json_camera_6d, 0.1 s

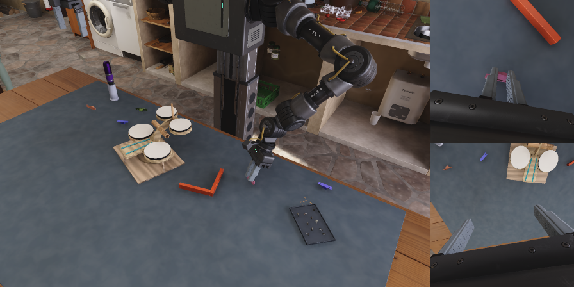R -472 -380 992, 0 78 62, 81 36 -45, 110. L 129 121 1115, -34 85 41, -28 -50 82, 17. Camera 823, 0 -78 -62
{"right": {"position": [-0.472, -0.380, 0.992], "rotation": [0.583, -0.502, 0.639, 0.813, 0.364, -0.455], "gripper": 0.110}, "left": {"position": [0.129, 0.121, 1.115], "rotation": [-0.898, -0.167, -0.407, -0.277, -0.504, 0.818], "gripper": 0.017}}

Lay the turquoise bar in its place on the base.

{"right": {"position": [-0.472, -0.380, 0.993], "rotation": [0.583, -0.502, 0.639, 0.813, 0.365, -0.455], "gripper": 0.110}, "left": {"position": [0.135, 0.120, 1.114], "rotation": [-0.775, -0.337, -0.535, -0.336, -0.498, 0.800], "gripper": 0.011}}
